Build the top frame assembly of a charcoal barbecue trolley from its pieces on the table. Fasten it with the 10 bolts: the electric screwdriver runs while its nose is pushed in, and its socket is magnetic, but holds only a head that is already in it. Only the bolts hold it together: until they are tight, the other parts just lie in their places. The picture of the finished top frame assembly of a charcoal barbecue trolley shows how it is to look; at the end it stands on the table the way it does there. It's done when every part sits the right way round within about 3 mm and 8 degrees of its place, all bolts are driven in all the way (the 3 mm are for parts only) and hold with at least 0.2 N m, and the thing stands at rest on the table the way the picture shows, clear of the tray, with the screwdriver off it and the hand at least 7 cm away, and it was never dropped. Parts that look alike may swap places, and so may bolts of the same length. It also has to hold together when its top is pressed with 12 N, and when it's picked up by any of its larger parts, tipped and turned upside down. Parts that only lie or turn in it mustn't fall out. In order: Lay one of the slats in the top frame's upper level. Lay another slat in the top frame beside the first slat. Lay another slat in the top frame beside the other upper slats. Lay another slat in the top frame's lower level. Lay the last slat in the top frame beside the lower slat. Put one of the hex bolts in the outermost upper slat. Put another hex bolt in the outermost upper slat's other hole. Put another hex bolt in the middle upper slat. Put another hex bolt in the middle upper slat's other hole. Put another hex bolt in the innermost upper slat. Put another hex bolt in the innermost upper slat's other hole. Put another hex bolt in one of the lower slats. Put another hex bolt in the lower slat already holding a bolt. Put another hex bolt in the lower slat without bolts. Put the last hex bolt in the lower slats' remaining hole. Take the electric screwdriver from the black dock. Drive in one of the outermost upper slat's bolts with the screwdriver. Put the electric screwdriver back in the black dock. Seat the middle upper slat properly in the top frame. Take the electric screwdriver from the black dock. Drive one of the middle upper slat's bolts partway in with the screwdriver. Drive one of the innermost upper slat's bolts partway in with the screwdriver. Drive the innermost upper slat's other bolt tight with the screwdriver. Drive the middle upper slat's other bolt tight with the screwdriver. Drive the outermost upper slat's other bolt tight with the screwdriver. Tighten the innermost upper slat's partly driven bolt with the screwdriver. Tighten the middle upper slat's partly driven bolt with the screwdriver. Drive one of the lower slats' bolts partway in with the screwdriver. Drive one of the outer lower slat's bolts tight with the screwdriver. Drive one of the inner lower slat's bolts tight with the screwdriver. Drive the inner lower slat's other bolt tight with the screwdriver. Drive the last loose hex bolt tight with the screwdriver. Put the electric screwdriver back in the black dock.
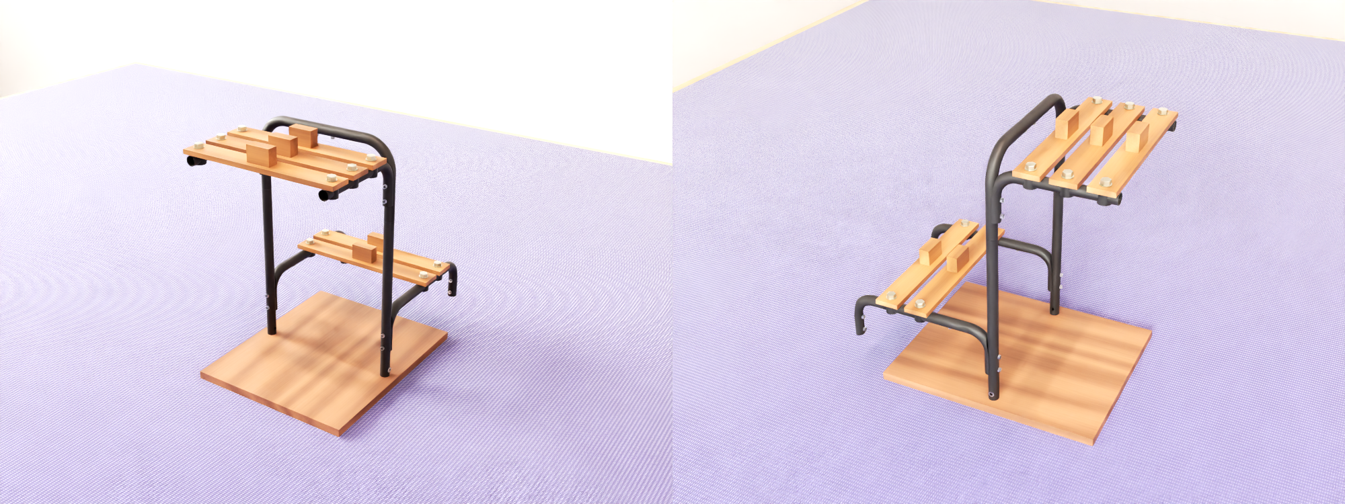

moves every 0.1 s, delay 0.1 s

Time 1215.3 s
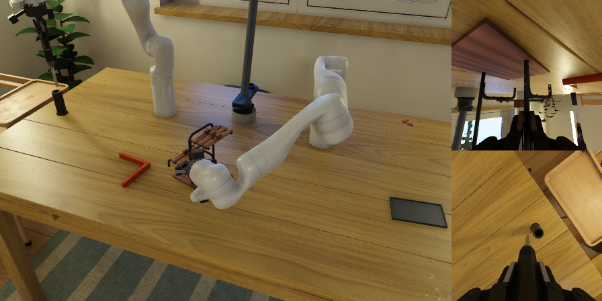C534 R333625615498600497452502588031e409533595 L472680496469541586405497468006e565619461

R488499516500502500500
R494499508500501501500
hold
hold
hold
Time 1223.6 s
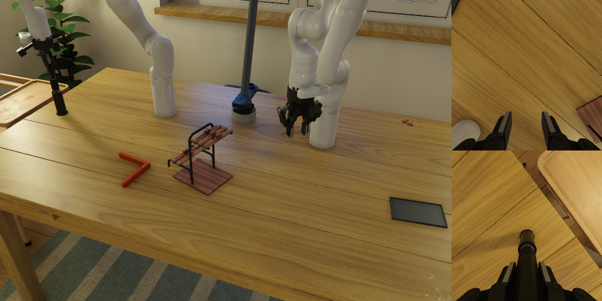C534 R328658621497600496455502589042e390543590 L553653501499600500405499470041e599527547

hold
hold
R500500500
R500495500
R500487500
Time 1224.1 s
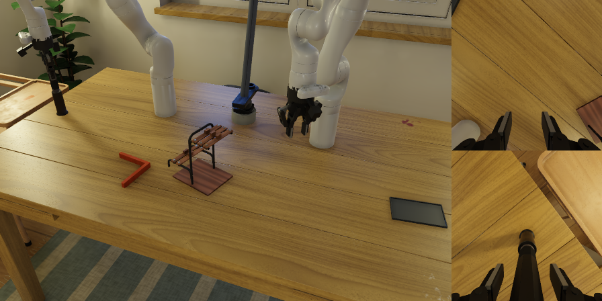C534 R328658621497600497454502589061e390543589 L553653501499600500405499470041e599527547

R500475500e510495501
R501467500
R500462500
R500463501
R500473500
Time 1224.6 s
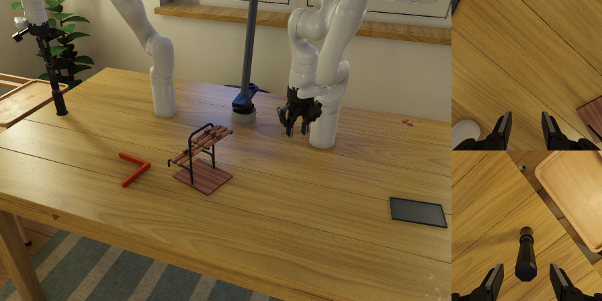C534 R328642621497600497455501589061e396539591 L553653501499600500405499470041e599527547

R500483500
R500492499
hold
R500501500
hold
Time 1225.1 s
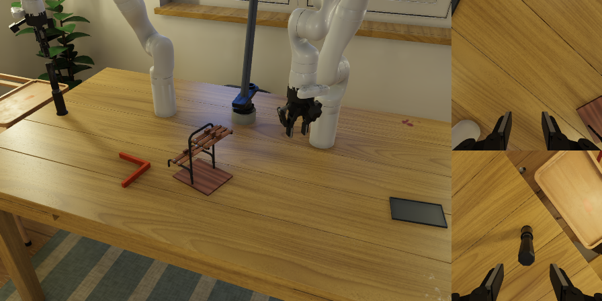C534 R328635621497600497454502589061e399537593 L553653501499600500405499470041e599527547

hold
hold
hold
hold
hold
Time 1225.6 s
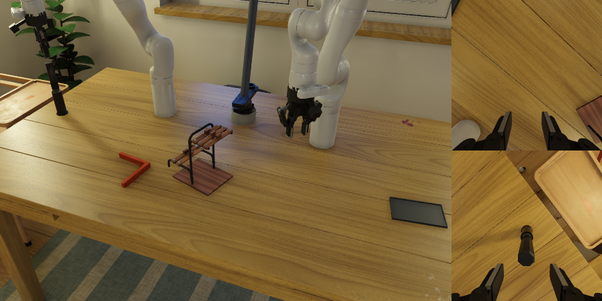C534 R328635621497600497455502589061e399537593 L553653501499600500405499470041e599527547

hold
hold
hold
hold
hold
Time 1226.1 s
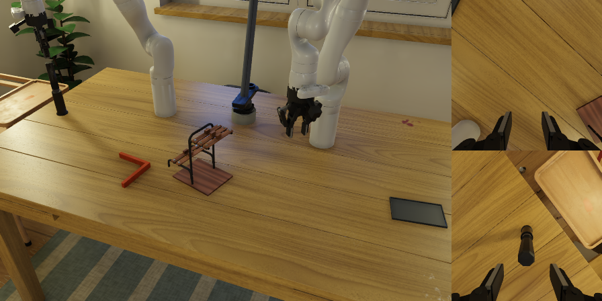C534 R328635621497600497454502589061e399537593 L553653501499600500405499470041e599527547

done
